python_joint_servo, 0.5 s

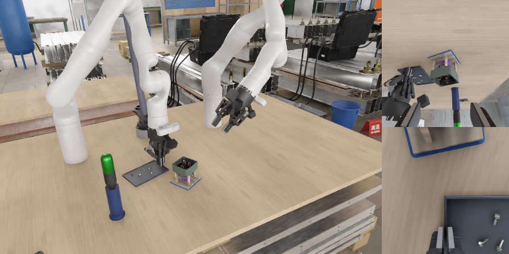R joints 81 42 40 121 -46 34 8, 290 -38 28, 2 -3 -100, 27 -96 3, 3. L joints -43 38 -53 118 -25 37 -73, 425 152 188, 1 -71 -71, 100 1 0, 60. Camera 1184 -330 605, -82 39 -43, 45 89 -3
right.servo_j([1.415, 0.728, 0.704, 2.115, -0.804, 0.597, 0.136])
right.gripper.move(0.003)
left.servo_j([-0.749, 0.664, -0.931, 2.053, -0.445, 0.653, -1.270])
left.gripper.move(0.060)

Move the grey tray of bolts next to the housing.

right.servo_j([1.556, 0.755, 0.636, 2.006, -0.756, 0.634, 0.167])
right.gripper.move(0.000)
